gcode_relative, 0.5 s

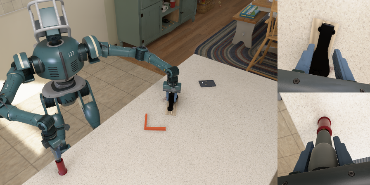R 572 -201 155, 0 0 -100, 95 32 0, 38. L 448 568 101, 0 -1 -100, -64 -76 1, 37. Base. Camera 1568 -209 1199, -71 35 -61, 46 88 -4

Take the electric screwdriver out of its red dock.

T1 G91 G1 X0.9 Y0.4 Z69.8 A0.0 B0.0 C0.0 S28.0
